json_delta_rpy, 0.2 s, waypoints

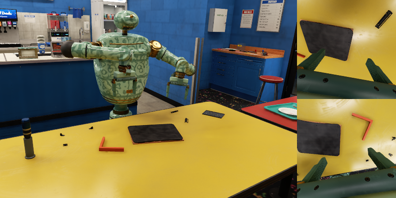R 456 -194 283, 0 0 -100, 0 -100 0, 110. L 447 181 211, 15 -22 -96, 42 90 -14, 110. Base. Camera 1624 -768 661, -81 51 -30, 52 85 3

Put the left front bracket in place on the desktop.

{"right": {"position": {"x": -0.3, "y": 0.3, "z": 0.4}, "rotation": {"roll": -0.1, "pitch": -0.1, "yaw": 0.0}}, "left": {"position": {"x": -2.5, "y": 13.0, "z": -21.6}, "rotation": {"roll": -1.2, "pitch": -2.4, "yaw": 0.5}}}
